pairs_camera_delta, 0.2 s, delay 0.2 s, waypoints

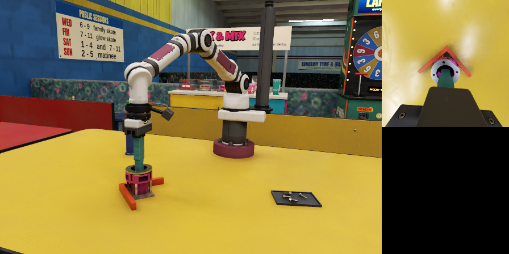R -140 111 767, -2 98 20, 31 -18 93, 0. Camera 340, 2 -98 -20

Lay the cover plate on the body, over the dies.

position x=+5 y=+7 z=+0 rotation rx=+0.0 ry=-0.3 rz=-0.1
